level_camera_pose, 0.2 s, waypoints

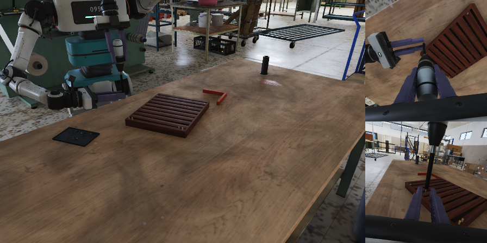R -265 458 1096, 86 11 49, 50 -1 -87, 18. L -253 300 1096, 17 94 -29, 87 0 50, 37. Base. Camera 559, 0 47 88, 100 0 0
R434614524586511549550499413018 L437575524517594471587500550037 B500500500

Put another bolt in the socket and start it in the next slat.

R434615524586511549550500413022 L437575524517594472586499551000
